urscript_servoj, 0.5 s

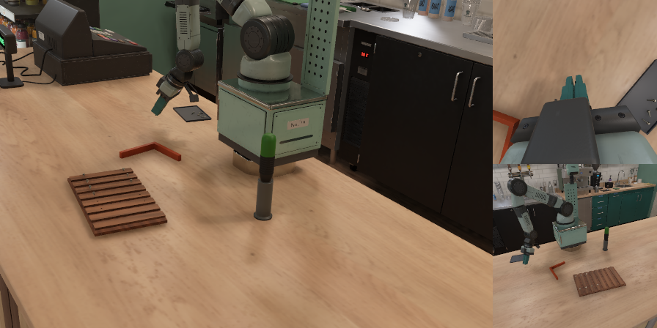R joints 78 52 2 135 -18 -37 -6, 143 -427 59, 31 -42 -85, -80 -60 0, 6. Camera 1018 1282 736, -54 -73 -41, -82 57 6
servoj([1.3594, 0.9067, 0.0281, 2.3487, -0.3217, -0.6460, -0.1126])
rq_move(239)

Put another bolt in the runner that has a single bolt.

servoj([1.2019, 0.8636, 0.0777, 2.3015, -0.4128, -0.3857, -0.1745])
rq_move(254)
